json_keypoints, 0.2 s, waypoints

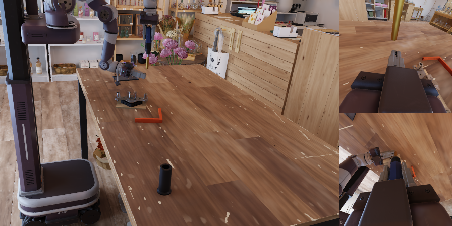R 510 -59 1097, 1 2 -100, 87 -49 0, 35. L 488 -65 885, 84 -50 -20, -51 -86 0, 3. Base. Camera -26 -1707 1426, 35 84 -40, 93 -36 7
{"right": {"points": [508.6, -61.2, 1216.6, 486.2, -45.4, 1096.7, 533.6, -72.2, 1096.7]}, "left": {"points": [386.5, -4.9, 908.9, 482.1, -74.3, 885.1, 493.6, -54.8, 885.1]}, "base": [0.0, 0.0, 0.000]}

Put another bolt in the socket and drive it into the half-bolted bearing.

{"right": {"points": [507.6, -61.6, 1216.7, 489.7, -48.2, 1096.8, 528.0, -69.8, 1096.7]}, "left": {"points": [386.3, -5.0, 908.9, 482.6, -73.2, 885.1, 492.7, -56.0, 885.1]}, "base": [0.0, 0.2, 0.000]}
